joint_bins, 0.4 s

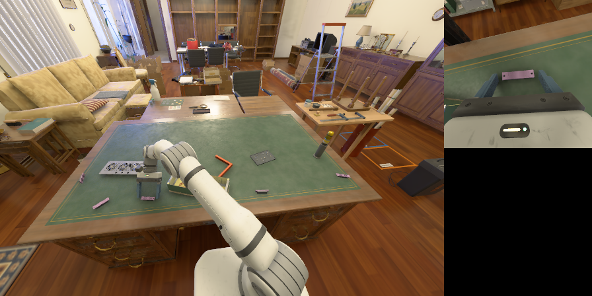R joints -39 67 58 31 89 38, 458 467 19, -69 12 -71, 17 99 0, 88. Torso joints 430. Base. Camera 7 140 709, 74 -9 -66, -12 -99 0

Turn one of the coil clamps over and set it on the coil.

127 128 129 128 127 128 204 128 128 128 128
